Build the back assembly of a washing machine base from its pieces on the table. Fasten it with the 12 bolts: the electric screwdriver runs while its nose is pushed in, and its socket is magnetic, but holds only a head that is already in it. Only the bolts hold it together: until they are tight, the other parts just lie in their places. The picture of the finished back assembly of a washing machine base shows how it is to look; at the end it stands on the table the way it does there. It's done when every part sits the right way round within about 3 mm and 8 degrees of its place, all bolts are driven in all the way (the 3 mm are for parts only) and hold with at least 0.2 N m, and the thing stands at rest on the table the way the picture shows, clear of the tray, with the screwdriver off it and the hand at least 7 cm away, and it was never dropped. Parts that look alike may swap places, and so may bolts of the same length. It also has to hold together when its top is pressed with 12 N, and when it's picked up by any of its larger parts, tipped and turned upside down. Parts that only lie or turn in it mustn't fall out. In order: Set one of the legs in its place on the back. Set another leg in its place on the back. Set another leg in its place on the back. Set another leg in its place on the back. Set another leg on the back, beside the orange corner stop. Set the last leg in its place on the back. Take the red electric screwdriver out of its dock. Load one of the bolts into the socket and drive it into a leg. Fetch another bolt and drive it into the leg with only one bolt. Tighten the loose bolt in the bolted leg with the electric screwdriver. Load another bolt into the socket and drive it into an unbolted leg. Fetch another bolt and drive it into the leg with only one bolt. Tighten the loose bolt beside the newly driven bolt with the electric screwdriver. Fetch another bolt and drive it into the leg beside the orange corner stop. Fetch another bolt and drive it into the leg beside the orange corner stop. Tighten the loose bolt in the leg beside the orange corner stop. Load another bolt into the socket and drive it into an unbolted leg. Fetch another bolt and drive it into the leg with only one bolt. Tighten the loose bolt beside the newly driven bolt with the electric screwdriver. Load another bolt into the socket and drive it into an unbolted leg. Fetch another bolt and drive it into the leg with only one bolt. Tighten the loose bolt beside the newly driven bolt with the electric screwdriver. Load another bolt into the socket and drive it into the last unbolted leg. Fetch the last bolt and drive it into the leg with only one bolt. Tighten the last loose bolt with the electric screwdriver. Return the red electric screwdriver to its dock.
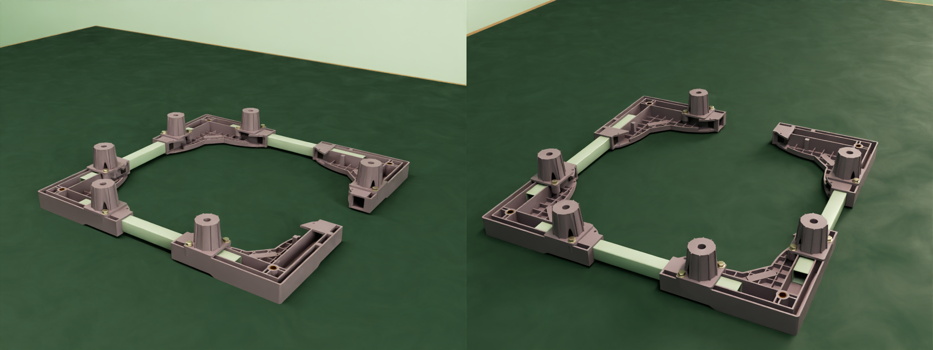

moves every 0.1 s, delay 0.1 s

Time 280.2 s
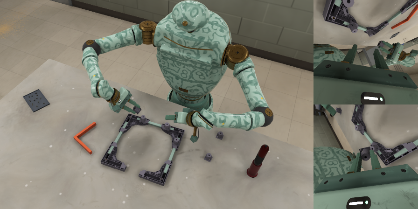C548 R476759473559581505435550443026e419713537 L522753455444565552419443485050e621737447

R478511492486474528500 L547507490470528499500
R477511489488475528500 L548506489472529498500
R476512488489477527500 L550506488473530497500
R479514488491481523500 L551505486475531496500
R485516491493487517500 L552504486476533494500
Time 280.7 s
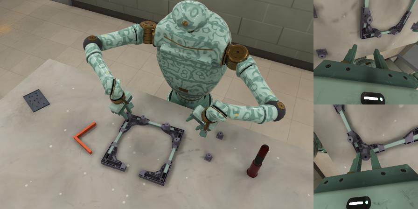C548 R464766468512599501456506410026e425703530 L548757449468588534429454553050e633730450

R491518494496492511500 L553503486478534493500
R495518497498496506500 L554504487479534492500
R499516499 L551505489482533491500
R500512500499500500500 L544504491485529490500
R500507501 L535502492488524491500
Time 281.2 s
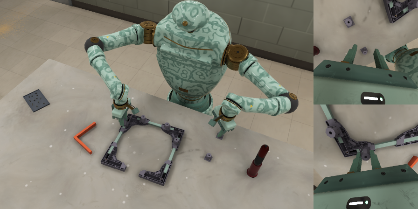C548 R460775466498600496466496406026e426705527 L575759442493599510471489595050e646725458

L524501495492517494500
R501500500 L515500498496511496500
L507500499
hold
hold
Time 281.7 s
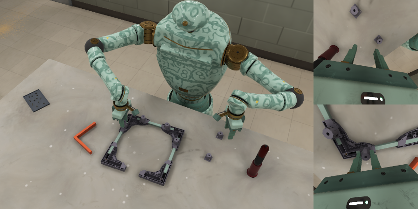C548 R460776466499600496465496406026e426706527 L584760439502600500492500600050e650724460

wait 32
R500500501
R500501501
R500502501
R499503500
R499505500
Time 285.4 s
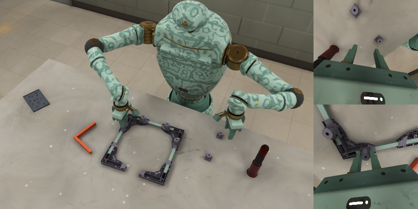C548 R460777466499600496465496406026e426706527 L584760439502600500492500600050e650724460

R500505500
R500504500
R500503500
R500503501
R500502501
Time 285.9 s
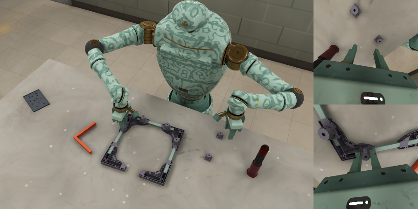C548 R460779466499600496465496406026e426708527 L584760439502600500492500600050e650724460

R500502501
R501502501
R500499500
hold
hold
R501500501
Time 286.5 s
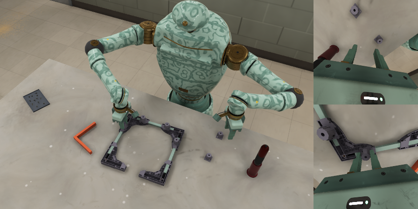C548 R460780466499600496465496406026e426708527 L584760439502600500492500600050e650724460

hold
hold
R500499501500500500514
R500499501500500500503
R500499500500500500503
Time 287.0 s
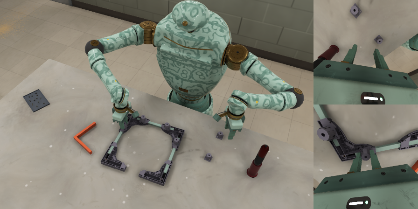C548 R460780466499600496465495406040e426708527 L584760439502600500492500600050e650724460

R500500500
hold
hold
R500499501500500500504
hold
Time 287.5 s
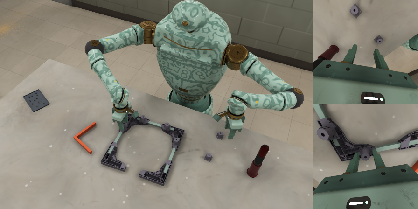C548 R460780466499600496465496406044e426708527 L584760439502600500492500600050e650724460

R500498500
R500493500
R500487500
R500481500
R500478500
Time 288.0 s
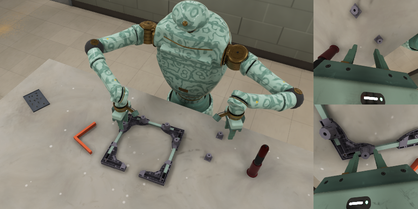C548 R460776466499600496465496406044e426705528 L584760439502600500492500600050e650724460

R500478501
R499481501
R499488500
hold
hold
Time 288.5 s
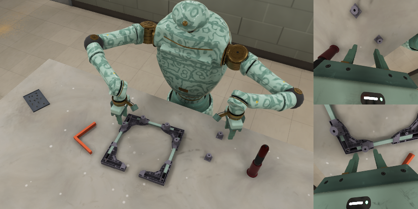C548 R459767466499600496465496406044e426701528 L584760439502600500492500600050e650724460

hold
hold
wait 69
B500498500
B502490500
R500500501 B505477500
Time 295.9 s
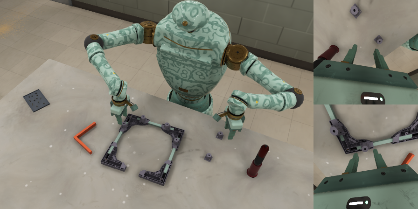C548 R458767466498600496465496406044e424701529 L583760439502600500492500600050e648724461

B508463500
B510452500
B512445500
B513441500
B513442500
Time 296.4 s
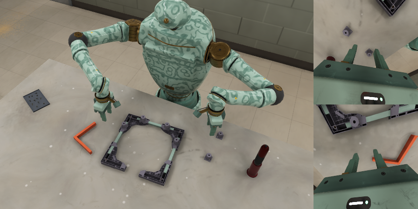C548 R433768472499600496465496406044e400701535 L558760446502600500492500600050e623724467

B512446500
B509456500
B506468500
B504482500
hold
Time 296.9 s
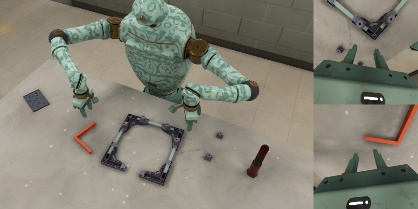C548 R413768477499600496465496406044e380701540 L538760451502600500492500600050e603724472

hold
hold
hold
hold
hold
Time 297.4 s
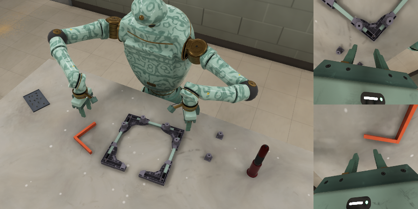C548 R413768477499600496465496406044e379701540 L538760451502600500492500600050e603724472

hold
hold
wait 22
L501500499500498500500
L503500495500494500500
L508501489500488500505
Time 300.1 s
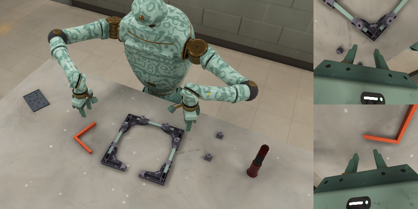C548 R413768477499600496465496406044e379701540 L538760450502600500490500599050e603724472

L513503482500481501500
L518506475501475501497
L523507469501469500500
L528508466500465500500
L531508467499464499500
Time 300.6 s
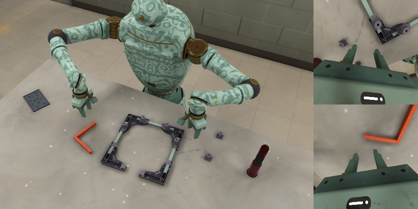C548 R413768477499600496465496406044e379701540 L547763438501600503449498586052e607723475

L532510470499467499500
L529513475499472499500
L524515480499478499500
L517516487499485499500
L510515493499492499500
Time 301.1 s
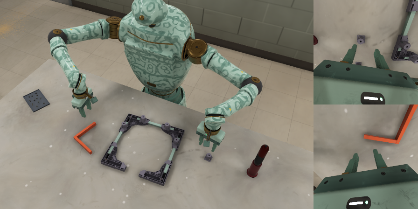C548 R413768477499600496465496406044e379701540 L561769425501600503414499551052e609723477

L504512497
L501507499
L500503500499500500500
hold
hold
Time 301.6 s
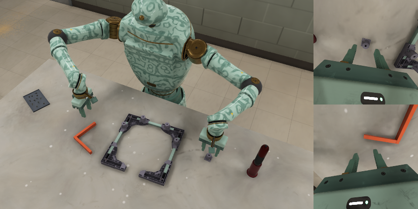C548 R413768477499600496465496406044e379701540 L562774424501600502412500547052e609724478

hold
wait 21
L500502501
L501504501
L501508501
L500512501
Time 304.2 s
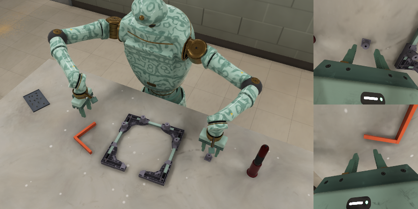C548 R413768477499600496465496406044e379701540 L563776424501600501412500547052e609724478

L500516501
L500516501
L501514500
L501512500
L500508501
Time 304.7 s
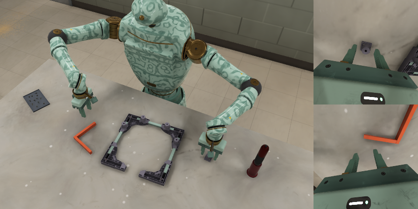C548 R413768477499600496465496406044e379701540 L563784424501600502412500547052e609726478

L500505501
L500502501
hold
hold
L500499500500500500488
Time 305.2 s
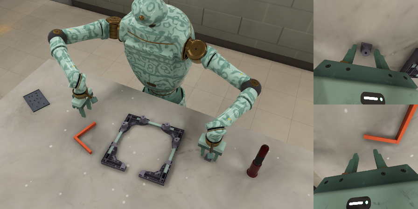C548 R413768477499600496465496406044e379701540 L563785424501600501412500547052e609726478

hold
hold
hold
L500499501500500500486
hold
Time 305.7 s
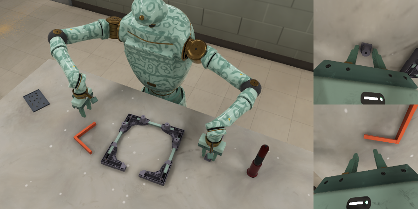C548 R413768477499600496465496406044e379701540 L563785424501600502412500547026e609726478

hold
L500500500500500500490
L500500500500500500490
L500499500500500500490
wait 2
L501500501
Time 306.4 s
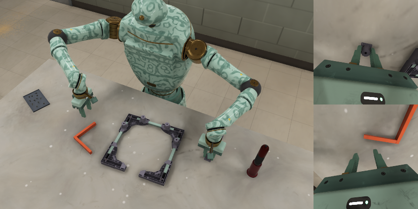C548 R413768477499600496465496406044e379701540 L563785424501600502412500547025e609727478

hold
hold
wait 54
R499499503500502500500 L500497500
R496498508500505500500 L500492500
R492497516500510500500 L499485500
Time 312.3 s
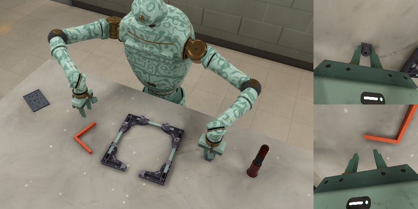C548 R413768478499600496464496407044e379701541 L563785424501600502412500547025e609726478

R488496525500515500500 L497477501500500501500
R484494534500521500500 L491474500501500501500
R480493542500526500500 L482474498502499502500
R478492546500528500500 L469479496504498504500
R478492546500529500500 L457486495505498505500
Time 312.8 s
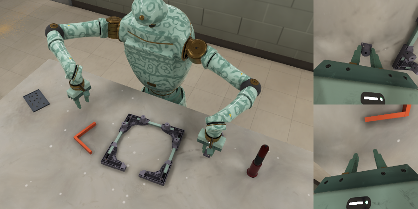C548 R405765494497600496434495425044e370701560 L557773423499600504411497546025e605725474

R479491546500529500500 L449493494505498505500
R478491546501529500500 L446496495505498505500
R478492543501527500500 L445497497505498504500
R480492538501524500500 L444498499504498503500
R484494531501519500500 L442499501503498502500
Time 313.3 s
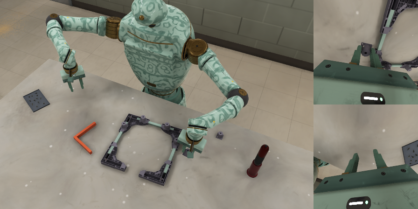C548 R394761517496600497406495467044e366705586 L530770421490599514410486542025e585729461

R490496521500513500500 L442498503503498502500
R495498512500508500500 L442499505502499501500
R498498505 L443499506501499500500
L444498507500499499500e452501492
L445498508499499498500
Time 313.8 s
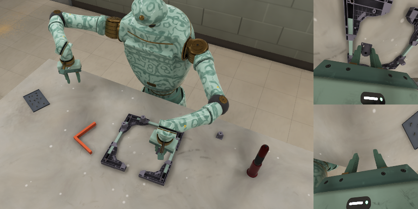C548 R390759524496600498401495484044e366706593 L500770423489598518409483539025e561729454

L444498510498499497500
L444497511497498497500
L444496513496498497500
L444495515494498497500
L448496515493498497500
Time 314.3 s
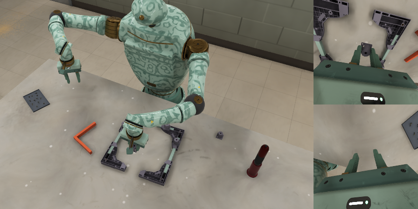C548 R390759524496600498402495483044e366706593 L471768429495599514407490537025e534725455

L452499515492498497500
L460504513492498497500
L471510510494498498500
L482515505496499499500
L492518502
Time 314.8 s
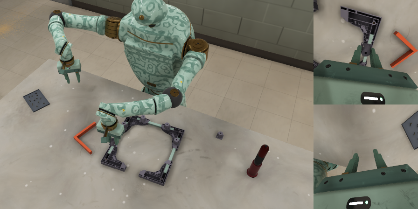C548 R390759524496600498402495483044e366706593 L450770435501600503406500534025e515723462

L497516502
L500511501
L501506500
hold
hold
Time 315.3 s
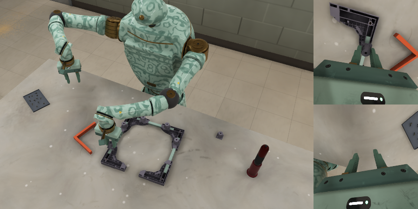C548 R390759524496600498402495483044e366706593 L448777435501600502406500534025e515726462

hold
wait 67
L500501501
L501502502
L501503503
L501504502500500501500
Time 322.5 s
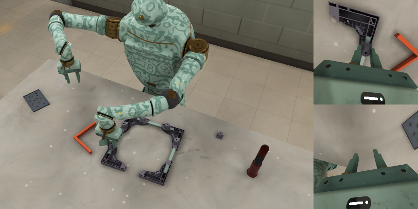C548 R390759524496600498402495483044e366706593 L449778436501600502406500534025e515727462

L501504502
L500504502
L500504502
L500503501
L501502500
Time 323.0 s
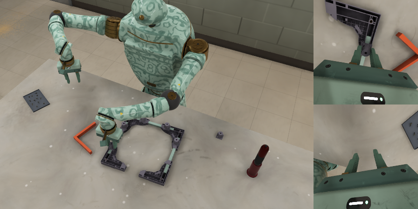C548 R390759524496600498402495483044e366706593 L449780436500600502406499534025e516729462

L501502501
L500503501
L500499500
L500499500
hold
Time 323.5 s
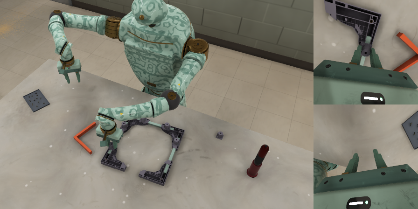C548 R390760524496600498402495483044e366706593 L449780436500600502406499534025e516729462

hold
hold
hold
L500500501500500500515
hold
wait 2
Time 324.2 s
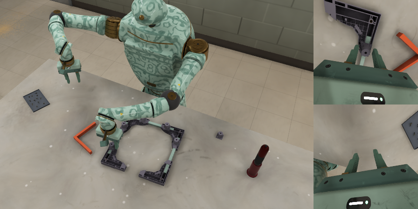C548 R390759524496600498402495483044e366706593 L449781437500600502406499534040e516729462

L501499500500500500503
hold
hold
L500495501
L500489501
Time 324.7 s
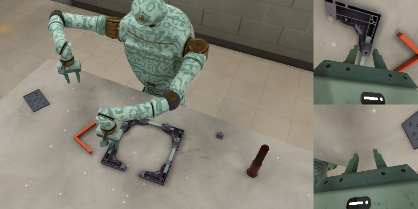C548 R390759524496600498402495483044e366706593 L449780437500600502406499534043e516728462

L501483501
L501478500
L500476500
L500478500
L500486501
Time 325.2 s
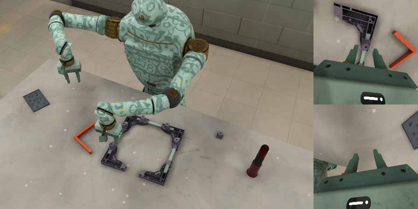C548 R390759524496600498402495483044e366706593 L449770436500600502406499534043e516723461

hold
hold
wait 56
L502499501500499500500
L508499502500497500500
L516499502500495500500
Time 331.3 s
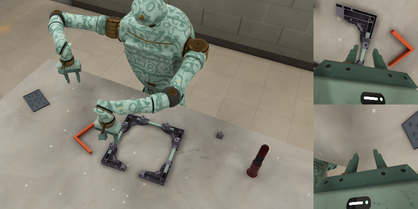C548 R390759524496600498402495483044e366706593 L449768437500600502406499533043e517722460

L528499503500492500500
L539499505500488500500
L550499507500485500500
L556499508501483500505
L559499509501481500500
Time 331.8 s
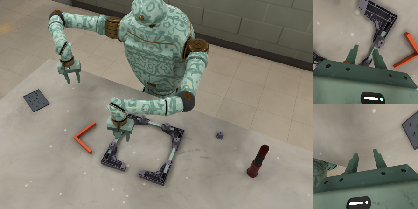C548 R390759524496600498402496483044e366706593 L468768439499600500401499514043e542723453

L558498509501481499504
L558498508501481499500
L557498508502482499500e555496506
L558499509502482499500
L558499510501481499500
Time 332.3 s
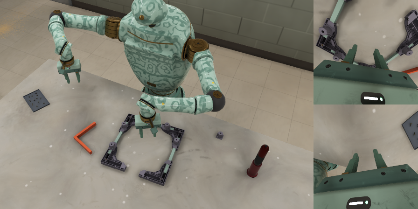C548 R390759524496600498402496483044e366706593 L497767443498600501402499481049e572720455

L558499510501481499506
L558499510501481500500
L558500509501481500497
L558500509501482499500
L559499508501482499500
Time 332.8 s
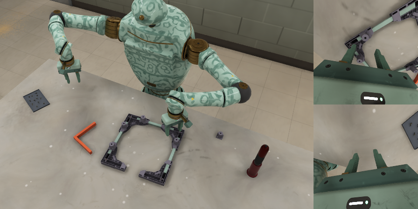C548 R390759524496600498402495483044e366706593 L526767448498600501414498450052e600717468

L560498507501481499500
L560498508500481499500
L560499508500481499500
L559500509500482500500
L558500509501482500500
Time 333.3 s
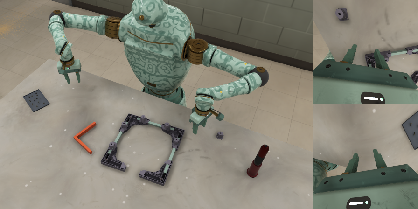C548 R390759524496600498402495483044e366706593 L556767452498600500435499424052e621713493

L552503509501484499500
L542506507500486499500
L530510505500490499500
L520513504500494499500
L509513502500497500500
